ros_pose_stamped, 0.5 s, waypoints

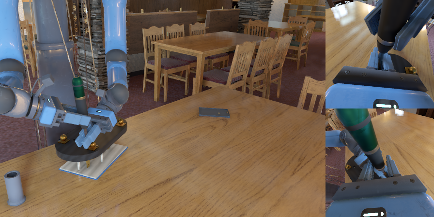R 523 -122 214, 10 91 -39, 99 -13 -6, 37. L 530 -131 136, 47 -79 -39, -87 -50 -4, 14. Base. Camera 1291 -403 573, -74 55 -38, 58 81 3
right_pose: {position: {x: 0.5234, y: -0.1216, z: 0.2138}, orientation: {x: -0.640, y: -0.536, z: -0.398, w: 0.381}}
right_gripper: {position: 0.0375}
left_pose: {position: {x: 0.5305, y: -0.1307, z: 0.1358}, orientation: {x: 0.717, y: -0.428, z: 0.485, w: 0.260}}
left_gripper: {position: 0.0139}
base: {forward: 0.0000, left: 0.0000, turn_left: 0.000}

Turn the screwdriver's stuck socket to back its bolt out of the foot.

right_pose: {position: {x: 0.5239, y: -0.1219, z: 0.2135}, orientation: {x: -0.640, y: -0.536, z: -0.398, w: 0.381}}
right_gripper: {position: 0.0373}
left_pose: {position: {x: 0.5314, y: -0.1316, z: 0.1346}, orientation: {x: 0.720, y: -0.426, z: 0.481, w: 0.263}}
left_gripper: {position: 0.0289}
base: {forward: -0.0001, left: 0.0000, turn_left: 0.000}
